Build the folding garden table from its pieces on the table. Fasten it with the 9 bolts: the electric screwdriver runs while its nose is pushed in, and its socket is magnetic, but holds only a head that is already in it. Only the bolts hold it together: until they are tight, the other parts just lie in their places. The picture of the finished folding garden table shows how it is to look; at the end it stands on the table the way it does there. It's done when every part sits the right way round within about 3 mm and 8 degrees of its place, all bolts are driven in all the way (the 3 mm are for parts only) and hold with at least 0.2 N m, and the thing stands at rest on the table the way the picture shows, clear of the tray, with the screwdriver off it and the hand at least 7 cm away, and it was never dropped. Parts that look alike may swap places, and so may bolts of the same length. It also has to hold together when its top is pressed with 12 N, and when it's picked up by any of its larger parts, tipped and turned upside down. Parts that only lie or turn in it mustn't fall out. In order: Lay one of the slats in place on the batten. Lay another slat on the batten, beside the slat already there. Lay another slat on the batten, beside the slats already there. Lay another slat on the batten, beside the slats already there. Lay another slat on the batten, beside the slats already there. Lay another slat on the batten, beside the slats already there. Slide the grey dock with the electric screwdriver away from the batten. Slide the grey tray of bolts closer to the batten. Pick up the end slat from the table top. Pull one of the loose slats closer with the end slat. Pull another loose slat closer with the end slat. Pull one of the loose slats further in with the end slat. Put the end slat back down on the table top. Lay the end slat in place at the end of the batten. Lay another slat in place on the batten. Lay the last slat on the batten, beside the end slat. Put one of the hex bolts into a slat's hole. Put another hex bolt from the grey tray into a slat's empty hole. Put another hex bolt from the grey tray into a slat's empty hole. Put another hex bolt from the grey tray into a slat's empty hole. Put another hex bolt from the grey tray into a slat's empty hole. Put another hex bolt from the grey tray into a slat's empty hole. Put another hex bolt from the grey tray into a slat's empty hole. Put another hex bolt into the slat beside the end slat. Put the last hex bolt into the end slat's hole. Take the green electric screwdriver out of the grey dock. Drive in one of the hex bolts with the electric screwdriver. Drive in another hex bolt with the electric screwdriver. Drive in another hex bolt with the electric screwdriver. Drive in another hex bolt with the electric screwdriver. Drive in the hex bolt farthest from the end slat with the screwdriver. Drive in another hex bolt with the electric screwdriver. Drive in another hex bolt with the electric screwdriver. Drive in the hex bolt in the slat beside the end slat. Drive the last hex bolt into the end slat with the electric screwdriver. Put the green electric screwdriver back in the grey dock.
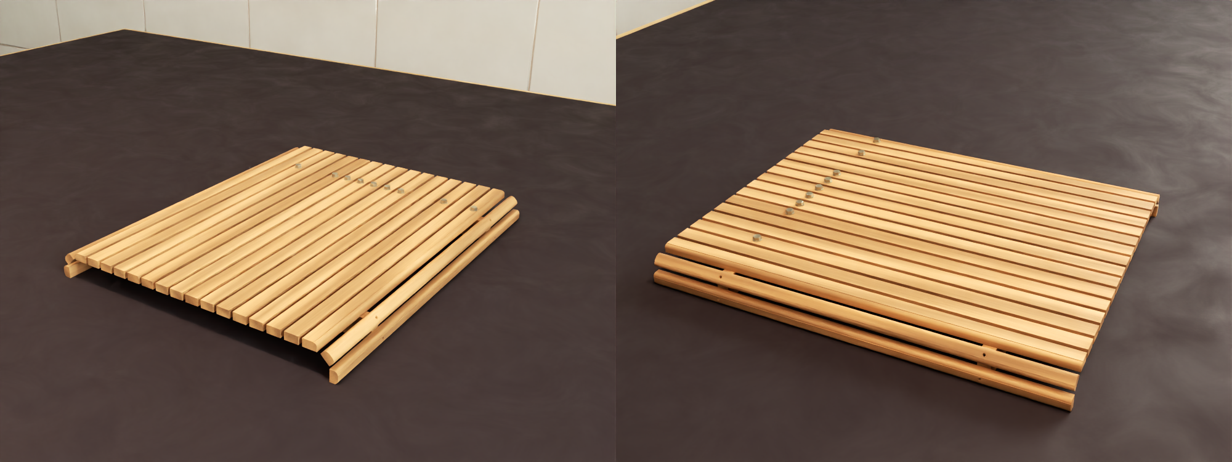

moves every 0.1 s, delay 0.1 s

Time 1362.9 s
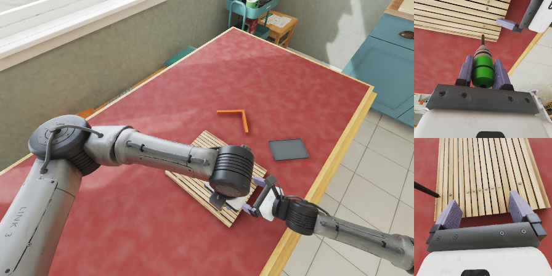C557 R533659296435554553564502577094e633612237 L509623282503600497578496437037e428579296 E500558

hold
hold
hold
hold
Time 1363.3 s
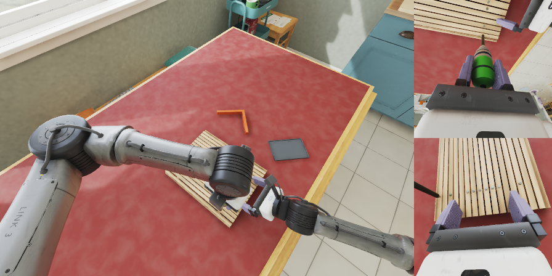C557 R533659296435554553564502577094e633612237 L509623282503600497578496437037e428579296 E500558

hold
hold
hold
hold
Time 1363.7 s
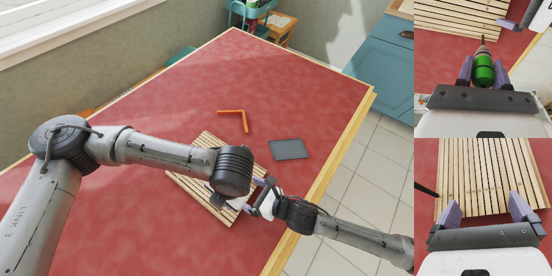C557 R533659296435554553564502577094e633612237 L509623282503600497578496437037e428579296 E500558

L500497500
L499493500
L498489501
L496487503
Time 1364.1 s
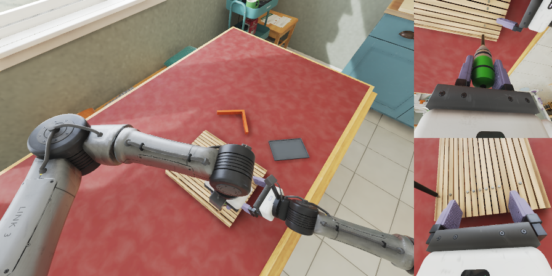C557 R533659296435554553564502577094e633612237 L509621282502600497578496437037e428578296 E500558

L497491502
hold
hold
L501499500
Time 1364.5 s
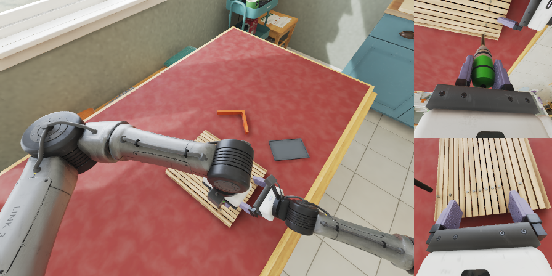C557 R533659296435554553564502577094e633612237 L508618283502600497578496437037e427576296 E500558

hold
hold
hold
hold
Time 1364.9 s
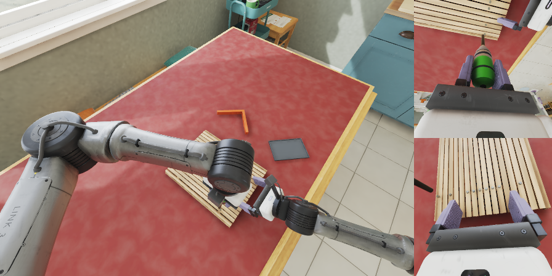C557 R533659296435554553564502577094e633612237 L508618283502600497578496437037e427577296 E500558

hold
hold
hold
hold
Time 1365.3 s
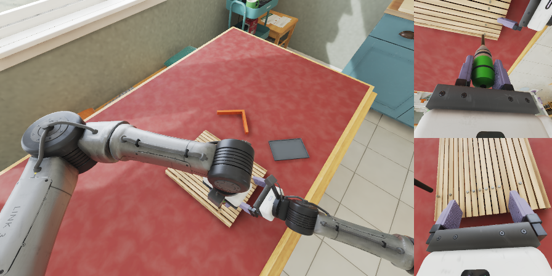C557 R533659296435554553564502577094e633612237 L508618283502600497578496437037e427577296 E500558

hold
hold
hold
hold
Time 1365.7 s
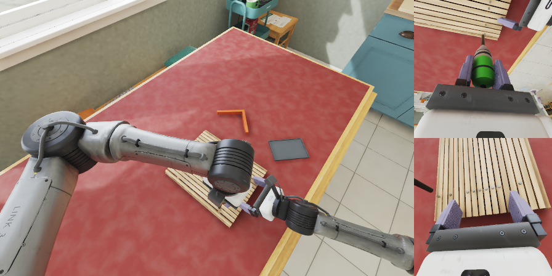C557 R533659296435554553564502577094e633612237 L508618283502600497578496437037e427577296 E500558

hold
L501502499
L503506497
L504507497
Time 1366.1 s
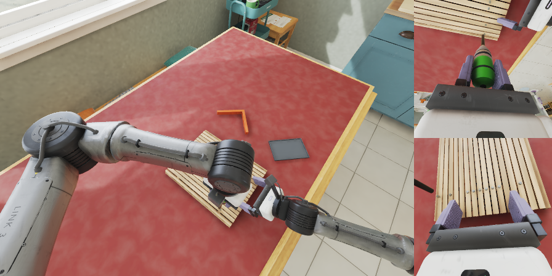C557 R533659296435554553564502577094e633612237 L508619282502600497578496437037e428577296 E500558

L503506498
L501504500
hold
hold
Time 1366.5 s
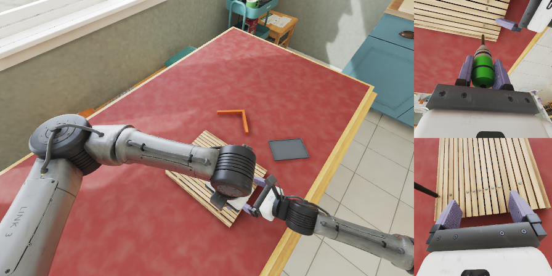C557 R533659296435554553564502577094e633612237 L509622282502600497578496437037e429579296 E500558

hold
hold
hold
hold
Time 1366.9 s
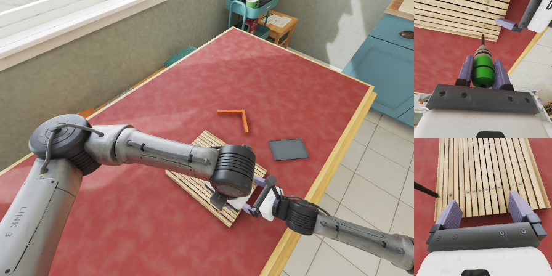C557 R533659296435554553564502577094e633612237 L509622282502600497578496437037e429579296 E500558

hold
hold
hold
hold
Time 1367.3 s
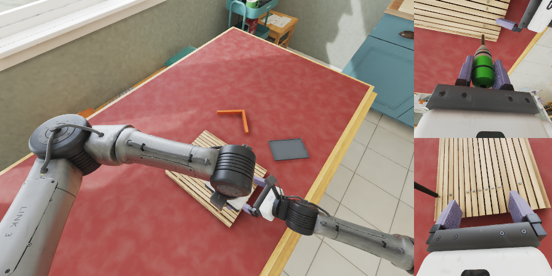C557 R533659296435554553564502577094e633612237 L509622282502600497578496437037e429579296 E500558

hold
hold
hold
hold
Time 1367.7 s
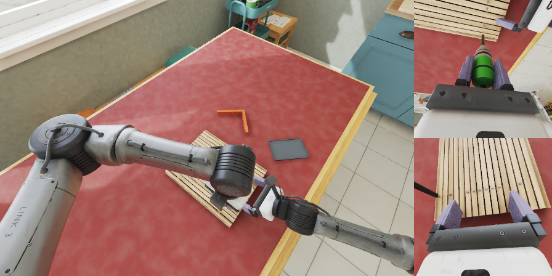C557 R533659296435554553564502577094e633612237 L509622282502600497578496437037e429579296 E500558

hold
L500500500
L500501500
L500501500
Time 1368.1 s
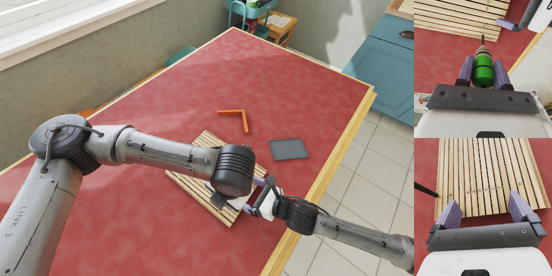C557 R533659296435554553564502577094e633612237 L509622282502600497578496437037e429579296 E500558

L500501500
L500501500
hold
hold
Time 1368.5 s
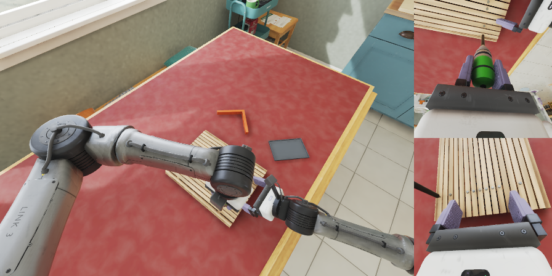C557 R533659296435554553564502577094e633612237 L509623282502600497578496437037e429579296 E500558

L499501500
Le498497500
L498501500
L498501500
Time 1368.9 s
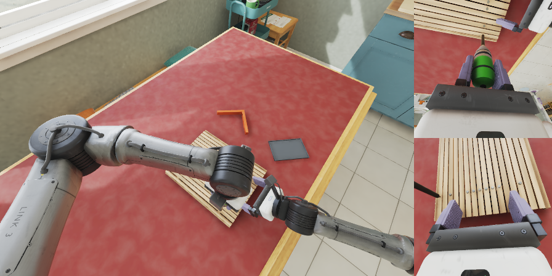C557 R533659296435554553564502577094e633613237 L509623282503600497578496437037e428579296 E500558

hold
hold
L500501500
hold
